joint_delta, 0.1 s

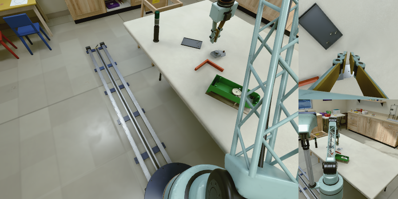R joints 10 51 76 -9 47 -27, 979 -209 68, 9 -13 -99, 37 -91 16, 11. Torso joints 7. Base. Head 2 57. Camera 50 213 664, 55 2 -84, 4 -100 0

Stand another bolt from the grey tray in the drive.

R501455616531307554500 B500500500
